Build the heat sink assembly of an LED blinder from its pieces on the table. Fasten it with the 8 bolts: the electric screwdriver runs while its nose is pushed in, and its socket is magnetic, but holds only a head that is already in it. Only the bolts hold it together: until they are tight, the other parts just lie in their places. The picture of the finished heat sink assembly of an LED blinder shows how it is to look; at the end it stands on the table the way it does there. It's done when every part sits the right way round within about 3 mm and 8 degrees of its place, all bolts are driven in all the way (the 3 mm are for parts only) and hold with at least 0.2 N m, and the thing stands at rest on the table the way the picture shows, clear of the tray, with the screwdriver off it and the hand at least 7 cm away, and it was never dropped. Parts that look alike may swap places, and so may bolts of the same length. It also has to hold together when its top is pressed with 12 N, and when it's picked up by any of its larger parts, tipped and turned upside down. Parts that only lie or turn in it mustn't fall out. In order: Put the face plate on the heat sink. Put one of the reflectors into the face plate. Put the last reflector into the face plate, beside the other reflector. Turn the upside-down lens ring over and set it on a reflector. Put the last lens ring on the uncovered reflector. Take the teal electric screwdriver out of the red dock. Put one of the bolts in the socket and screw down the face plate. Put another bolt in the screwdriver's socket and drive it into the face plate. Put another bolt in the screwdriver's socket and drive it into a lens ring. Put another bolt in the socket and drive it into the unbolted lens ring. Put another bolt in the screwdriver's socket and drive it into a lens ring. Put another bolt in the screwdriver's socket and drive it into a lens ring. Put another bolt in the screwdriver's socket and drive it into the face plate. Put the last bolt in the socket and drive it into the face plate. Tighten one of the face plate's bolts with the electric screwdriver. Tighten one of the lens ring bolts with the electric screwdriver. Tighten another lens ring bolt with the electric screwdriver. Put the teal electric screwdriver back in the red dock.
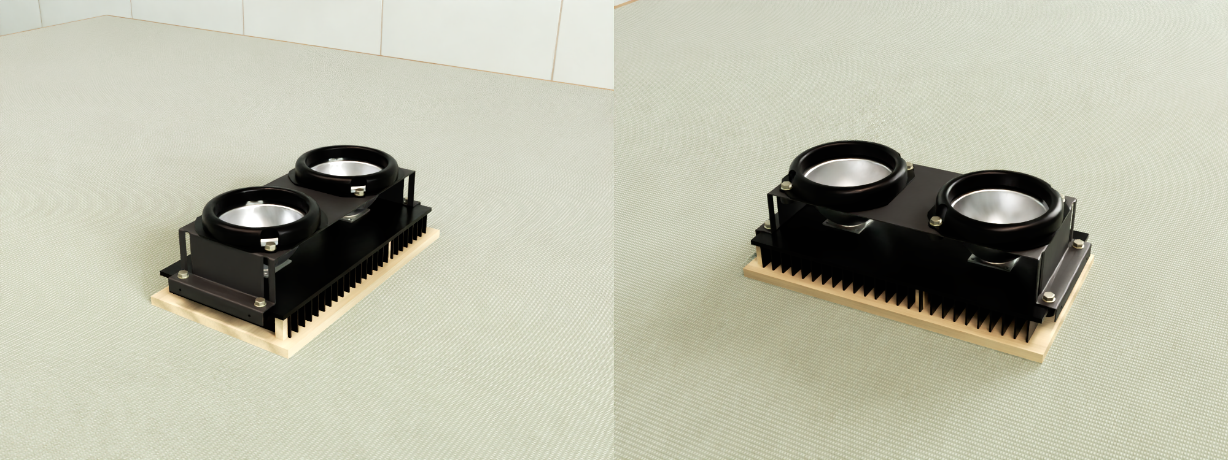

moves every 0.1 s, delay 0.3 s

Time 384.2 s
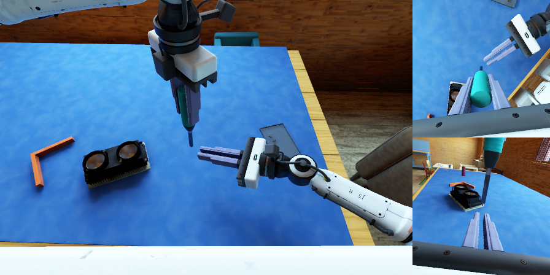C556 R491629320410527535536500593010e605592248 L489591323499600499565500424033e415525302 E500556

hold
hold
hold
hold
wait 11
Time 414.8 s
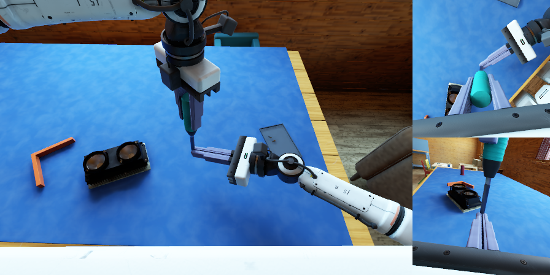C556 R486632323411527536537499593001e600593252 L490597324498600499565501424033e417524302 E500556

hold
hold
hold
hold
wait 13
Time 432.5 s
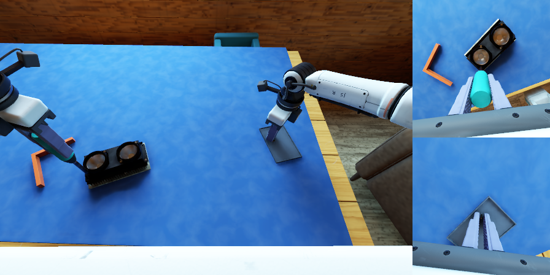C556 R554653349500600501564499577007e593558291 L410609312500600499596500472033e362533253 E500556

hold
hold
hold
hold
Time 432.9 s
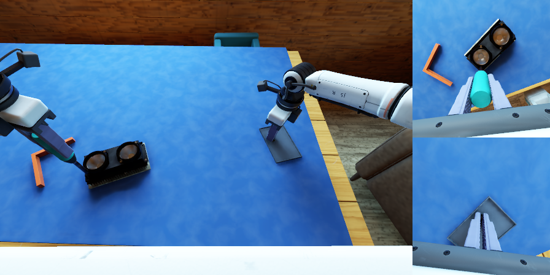C556 R554653349500600501564499577006e593558291 L410609312500600499596499472033e362533253 E500556

hold
hold
hold
R500497500
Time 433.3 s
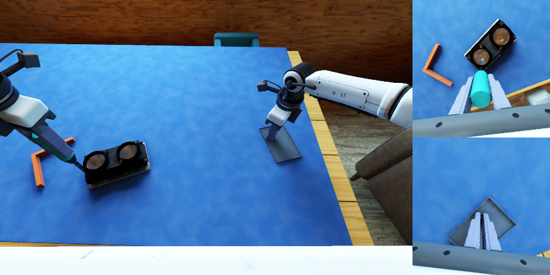C556 R554653349500600501564499577006e593558291 L410609312500600499596499472033e362533253 E500556

R500493501500498500500
R502493503500486500500
R504496505500472500500
R506500506500467500500
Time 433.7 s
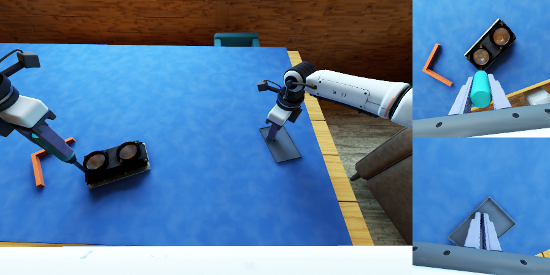C556 R554652349500600501564499577006e593558291 L410610312500600500596499473033e362533253 E500556

R505503505500469500500
R503506503500480500500
R501508501
R500506500
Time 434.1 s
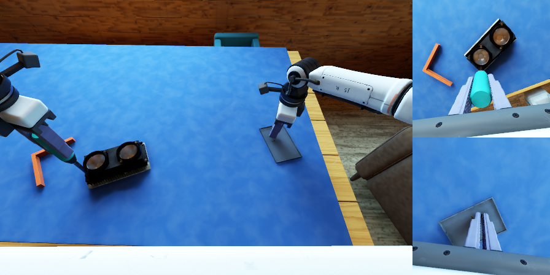C556 R557651350500600501523499597006e593557291 L410610312500600500596499472033e362533253 E500556

R500503500500500500504
hold
hold
hold
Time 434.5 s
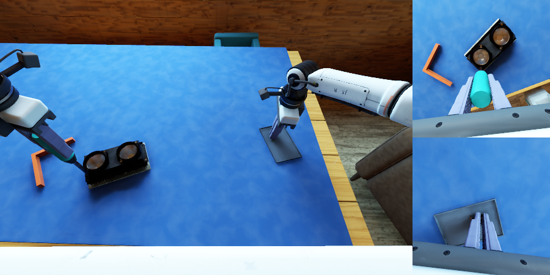C556 R558653351499600501517499599006e592558291 L410610312500600500596499472033e362533253 E500556

hold
hold
hold
hold
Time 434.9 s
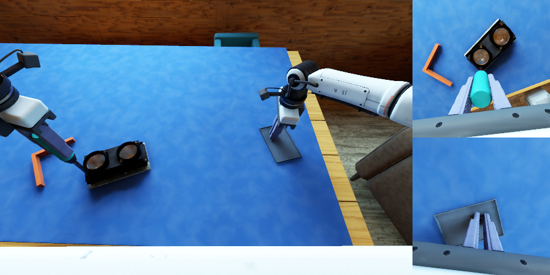C556 R558653350499600501517499599010e592558291 L410610312501600500596499472033e362533253 E500556

hold
hold
hold
hold
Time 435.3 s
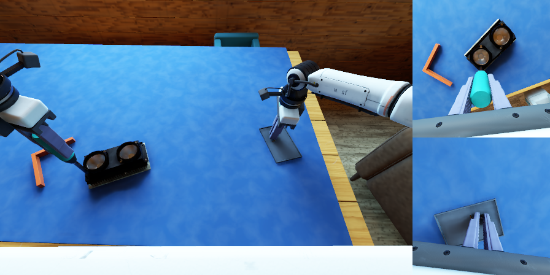C556 R558653350499600501517499599010e592558291 L410610312500600500596499472033e362533253 E500556

hold
hold
R500498501
R500492501500501499500
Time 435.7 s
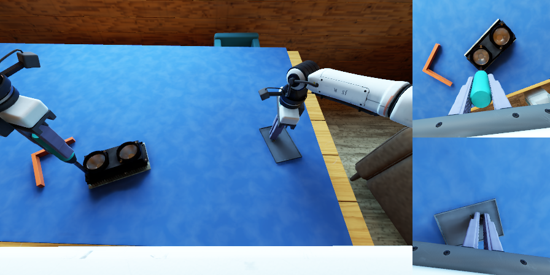C556 R558653350499600501517499599010e592558291 L410610312500600500596499472033e362533253 E500556

R499489501500512500500
R499492500500529500500
R499496500500541500500
R498499501500547500500
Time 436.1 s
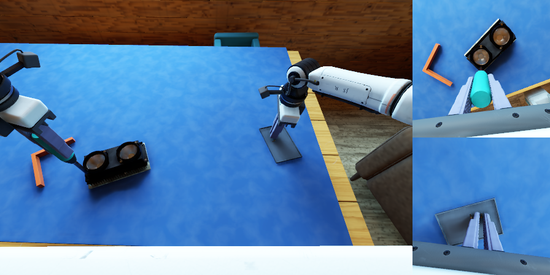C556 R558651350500600501520499598010e593557291 L410610312500600499596499472033e362533253 E500556

R497500501500549500500
R497499501500549500500
R498499500500549500500
R498499500500549500500
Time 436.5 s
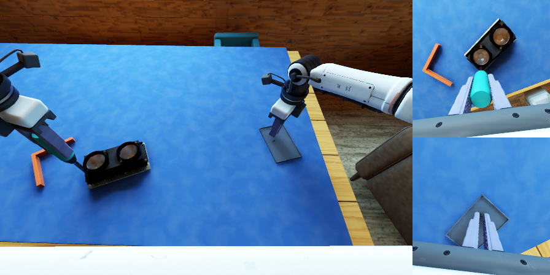C556 R556649351500600501574499568010e593557291 L410610312500600499596499472033e362533253 E500556

R498499501500549500500
R498500501500549500500
R498500501500549500500e499499501
R498499501500549500500
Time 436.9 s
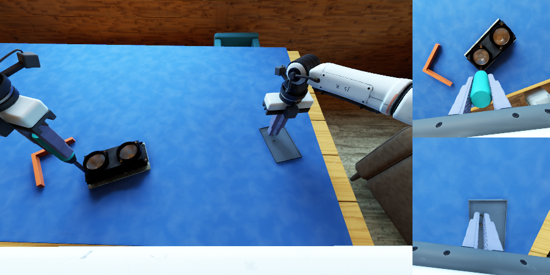C556 R555648353501600501600499499010e593558291 L410610312500600499596499472033e362533253 E500556

R498498501500549500500
R498499500500549500500
R498499500500549500500
R497499500500549500500
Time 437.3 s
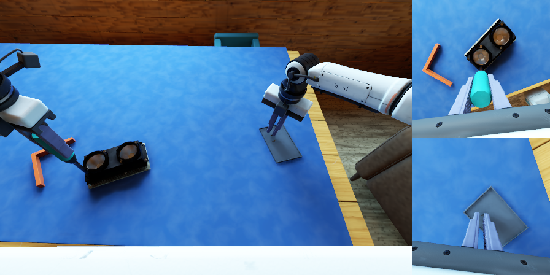C556 R555648355501600500573500432010e593558291 L410609312500600499596499472033e362533253 E500556

R497499500500543500503
R498500501500533500500
R499500501499520500500
R500500500499508500500
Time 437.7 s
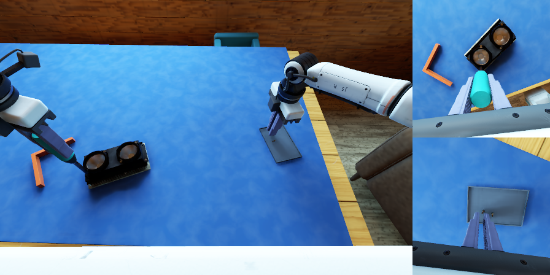C556 R555648355500600500508500400010e593559291 L410609312500600499596499472033e362533253 E500556

R500500500500502500497
hold
R500501500500499500497
R499501500500499500497
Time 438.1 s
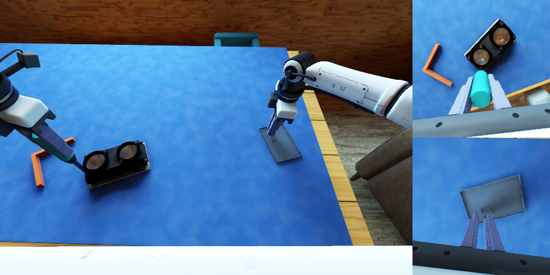C556 R555647355500600499483499401013e592560291 L410609312500600499596499472033e362533253 E500556

hold
hold
R500500500
hold
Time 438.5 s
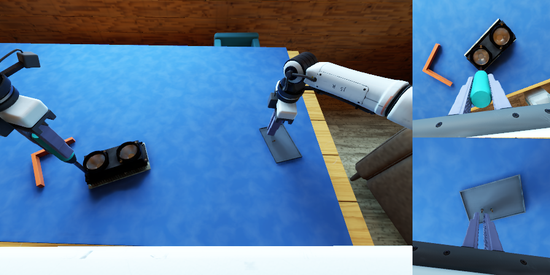C556 R555648355500600499483499401010e592560291 L410609312500600499596499472033e362533253 E500556

R500500500500500500503
hold
hold
hold
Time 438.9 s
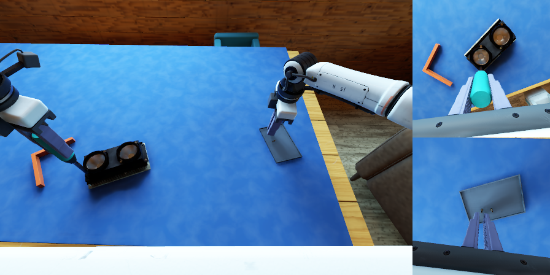C556 R555647355500600499483499401010e592560291 L410610312500600499596499472033e362533253 E500556

R500500501500500500497
hold
R499500500500500500497
R499500500500500500497
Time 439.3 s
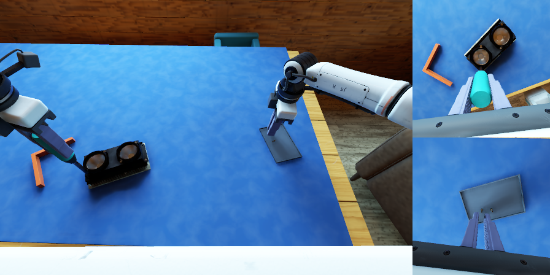C556 R555647355500600499483499401013e592560291 L410610312500600499596499472033e362533253 E500556

hold
R500502500
R500505500499501500500
R500509500
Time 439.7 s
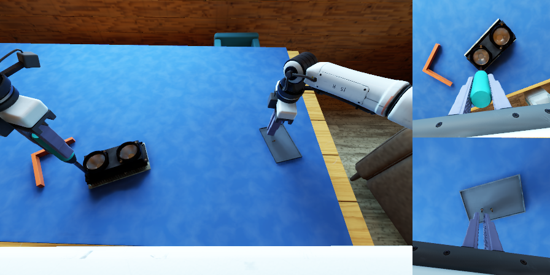C556 R555647355500600499483499401010e592560291 L410610312500600499596499472033e362533253 E500556

R499511500500500500503
R499511500500500499500
R499508501
R500505501
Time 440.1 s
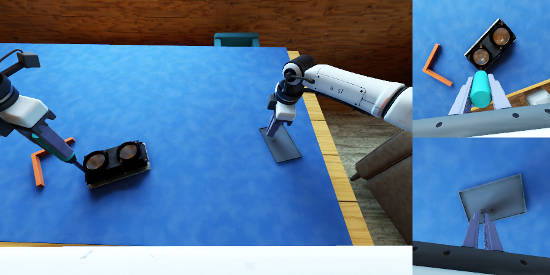C556 R555650355499600499483498402010e591561291 L410610312500600499596499472033e362533253 E500556

R500502500500500500497
hold
R500501500500500500497
hold
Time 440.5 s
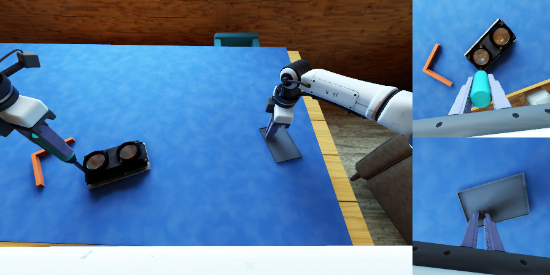C556 R555653355500600499482499402013e590562291 L410610312500600500596499472033e362533253 E500556

hold
hold
hold
R500501500500500500503
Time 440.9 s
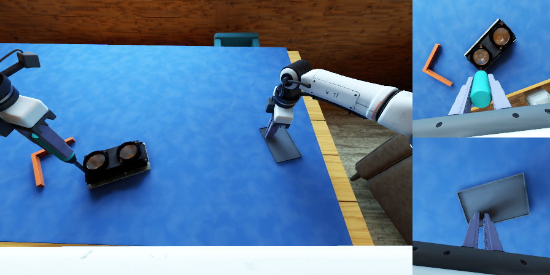C556 R555653355500600499482499402010e590562291 L410610312500600500596499472033e362533253 E500556

hold
hold
R500501500500500500490
hold
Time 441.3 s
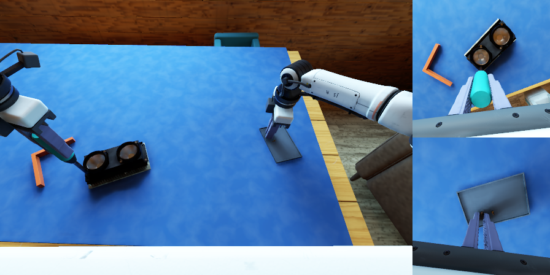C556 R555653355500600499482499402010e590562291 L410610312500600500596499472033e362533253 E500556

hold
hold
hold
hold
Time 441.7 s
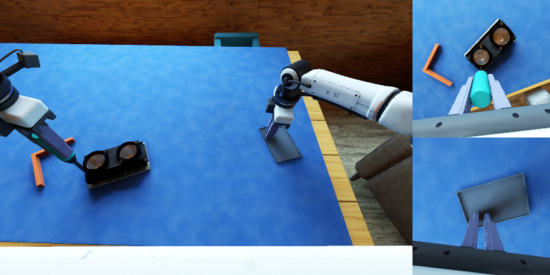C556 R555653355500600499482499402003e590562291 L410610312500600500596499472033e362533253 E500556

hold
hold
hold
hold
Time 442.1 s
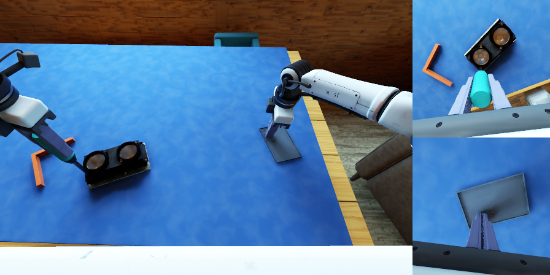C556 R555653355500600499482499402002e590562291 L410610312500600500596499472033e362533253 E500556

hold
hold
hold
hold
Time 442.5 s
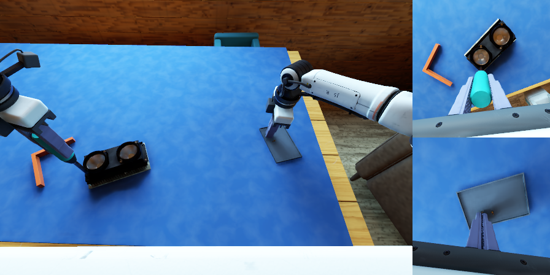C556 R555653355500600499482499402002e590562291 L410610312500600500596499472033e362533253 E500556

hold
hold
hold
hold
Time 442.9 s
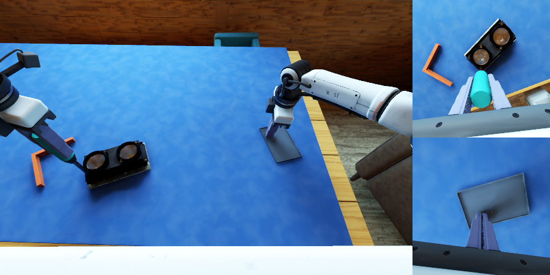C556 R555653355500600499482499402002e590562291 L410610312500600500596499472033e362533253 E500556

hold
hold
hold
hold
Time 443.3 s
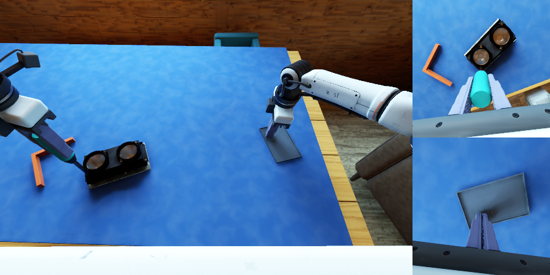C556 R555653355500600499482499402002e590562291 L410610312500600500596499472033e362533253 E500556

hold
hold
hold
hold
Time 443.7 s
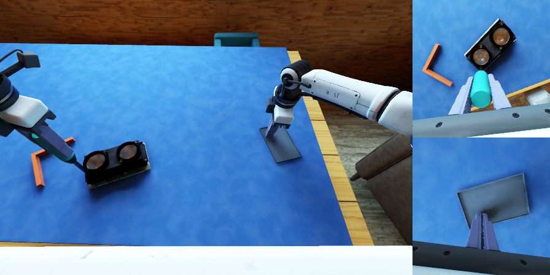C556 R555653355500600499482499402002e590562291 L410610312500600500596499472033e362533253 E500556

hold
hold
hold
hold
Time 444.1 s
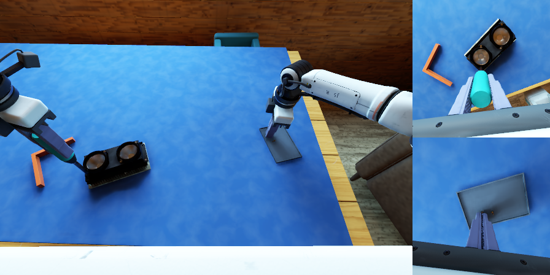C556 R555653355500600499482499402002e590562291 L410610312500600500596499472033e362533253 E500556

hold
hold
hold
hold
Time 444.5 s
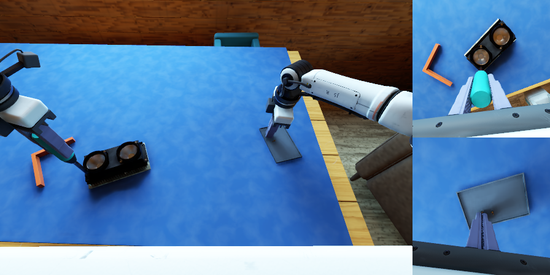C556 R555653355500600499482499402002e590562291 L410610312500600500596499472033e362533253 E500556

hold
hold
hold
hold
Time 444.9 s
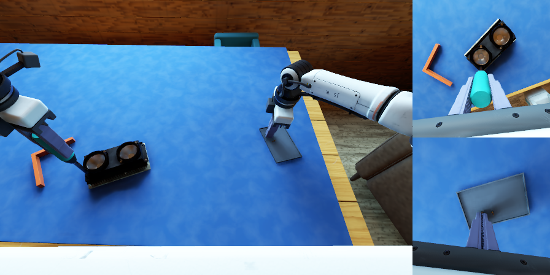C556 R555653355500600499482499402002e590562291 L410610312500600500596499472033e362533253 E500556

hold
hold
hold
hold
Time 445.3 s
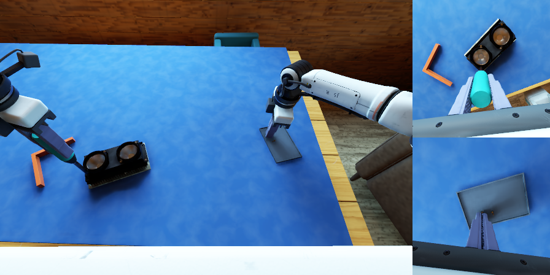C556 R555653355500600499482499402002e590562291 L410610312500600500596499472033e362533253 E500556

hold
hold
hold
hold
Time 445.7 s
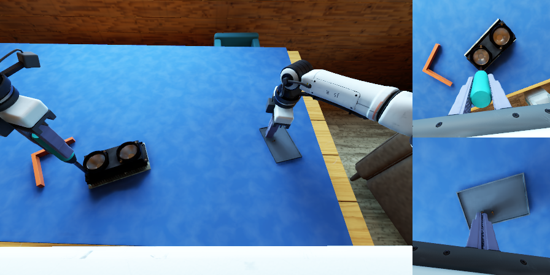C556 R555653355500600499482499402002e590562291 L410610312500600500596499472033e362533253 E500556

hold
hold
hold
hold
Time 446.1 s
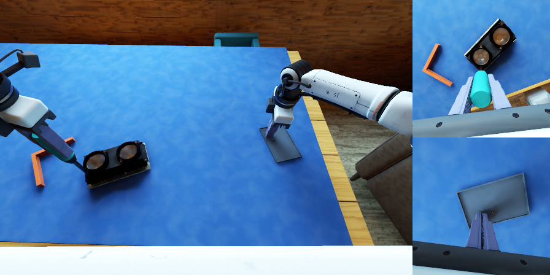C556 R555653355500600499482499402002e590562291 L410610312500600500596499472033e362533253 E500556

hold
R499497501 L500503499
R499491501 L501499501
R499481501500499500500 L500498501500500499500
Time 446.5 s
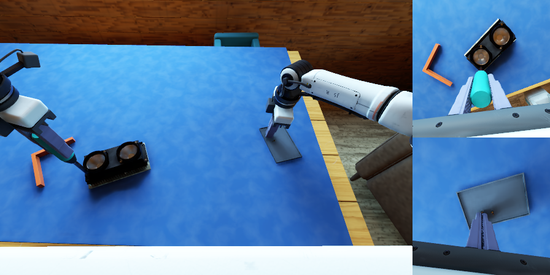C556 R555653355500600499482499402002e590562291 L410610312500600500596499472033e362533253 E500556

R499471500500498501500 L497499498502500497500
R492471497501491504500 L494500495504500494500
R483479492504480508500 L490501493506500491500
R476489489507470511500 L488502492508500489500
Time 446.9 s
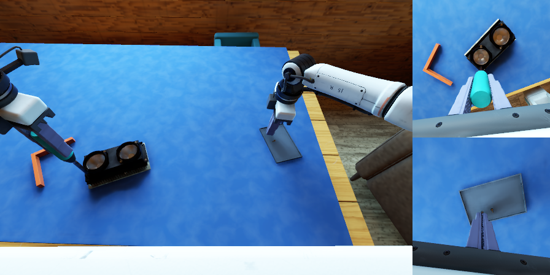C556 R555647355500600499484499401002e591560291 L410608312501600499596499472033e362532253 E500556

R471496488509465513500 L488504490508500488500
R468499488512463514500 L488505490509500488500
R467499487515462513500e517505485 L488506490509500487500
R467498487518463512500 L489506491508500488500
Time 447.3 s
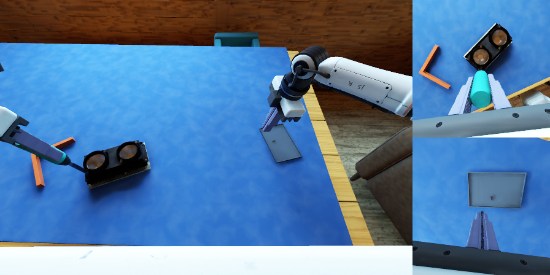C556 R546639352487599505518507402002e599557287 L406609309516598509595487472033e359535238 E500556

R468497487520464511500 L491506493507500489500
R469497488522465510500 L493505495506500491500
R469497488524466510500 L495503496504500494500
R469497488526467509500 L498501499503500497500
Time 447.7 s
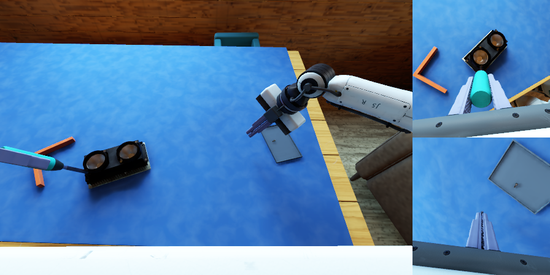C556 R530637346464592514563535431002e606560281 L400610305534591523591474469033e359537218 E500556

R470497487528469508500 L500499500
R469496486530470507500 L500496501500501499500
R468496486532472507500 L500494501
R470497487532475506500 L499492499
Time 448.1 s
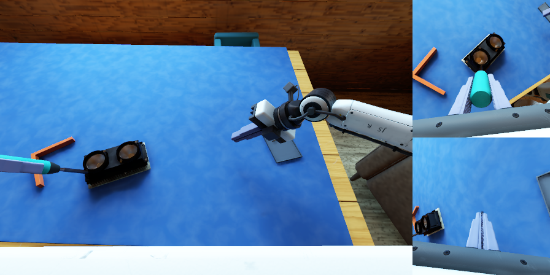C556 R516635339443579523579561488002e610564274 L398611303541587528589468468033e360538211 E500556

R472496488532478505500 L498491497
R474495489532480505500 L499490498500500501500
R474496489532483504500e491529481 L502490500498499503500
R475496489532485503500e485540471 L505489502496500505500
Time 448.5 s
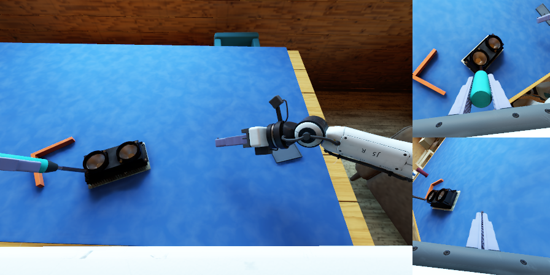C556 R503633332426560530566558547002e611571268 L398608303542587527589468467033e360538210 E500556

R477497489532486503500 L509482505494500508500
R479497489532488503500 L514474507491500512500
R484497491525492502500 L521472508489497514500
R489499494517495501500 L527474508489493513500
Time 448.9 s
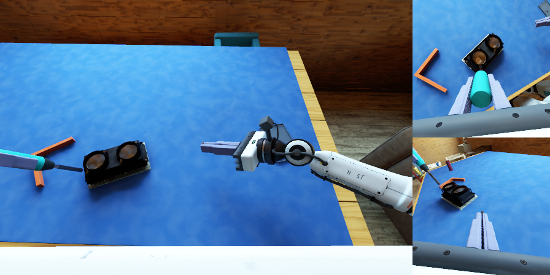C556 R492632327415541534547529584002e607584260 L399604303536590523591472469033e360538212 E500556

R494499497509498501500 L535482509491487508500
L542491510493481503500
L545496510494478501500e510490548
L546498510495477500500
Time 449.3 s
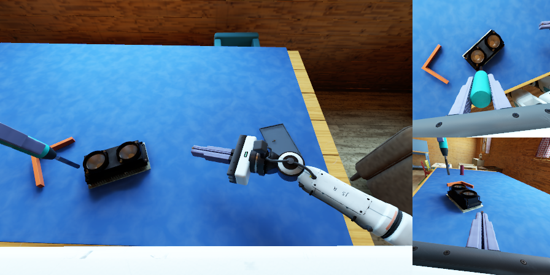C556 R485631323410527535537501593002e599596250 L409593307516598510597486479033e358535231 E500556

L546498511496477500500
L547499511496476500500
L547499511497476500500
L547500511497476501500
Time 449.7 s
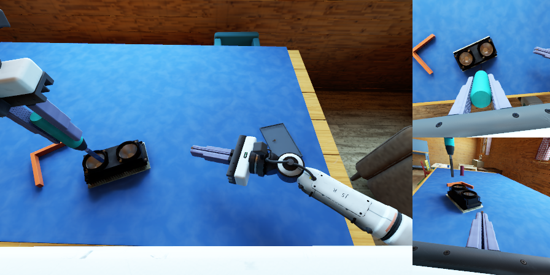C556 R485631323411526536537500593002e598596249 L428591312511599506598489513033e362530253 E500556

L547500511497476501500
R500500500500499500500 L547500511497476501500
L546499510498477500500
L546499509498477501500e541491532
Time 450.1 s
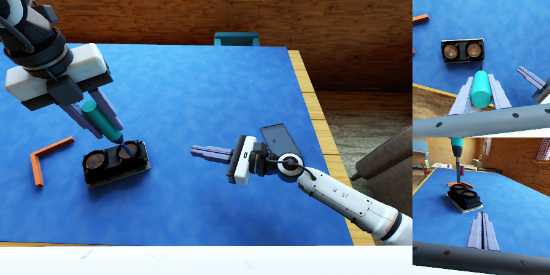C556 R485631323411527536537500593002e599596249 L448592317507600503588493548033e374526274 E500556

L546500509498476501500
L547501510499476501500
L544501510499478501500
L539498509499481501500
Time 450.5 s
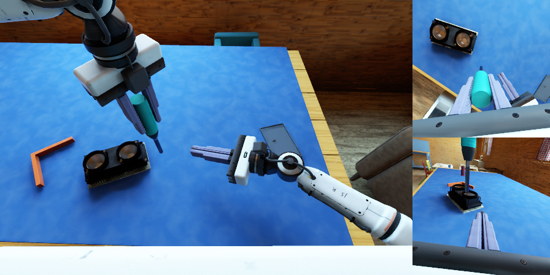C556 R485631323410527535536500593002e598597249 L470593323503600501562498579033e398523294 E500556

L529497506499486501500
L518498504500491501500
L508498503
hold
